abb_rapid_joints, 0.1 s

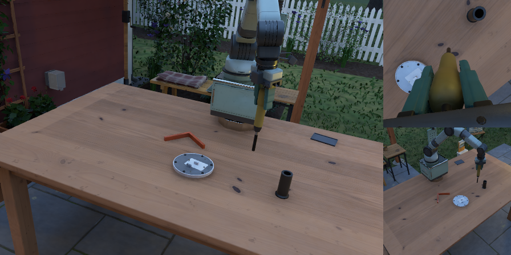R joints -21 37 -2 79 7 68 54, 501 176 321, -10 7 -99, 60 80 0, 35. Camera 1514 310 696, -84 -31 -44, -38 92 8
MoveAbsJ [-21.1,36.8,-1.8,79.2,7.5,68.2,53.6], vmax, fine, tool0;
g_MoveTo 34.7;

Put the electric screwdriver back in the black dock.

MoveAbsJ [-25.4,40.8,-0.8,72.6,6.9,70.5,56.3], vmax, fine, tool0;
g_MoveTo 24.8;
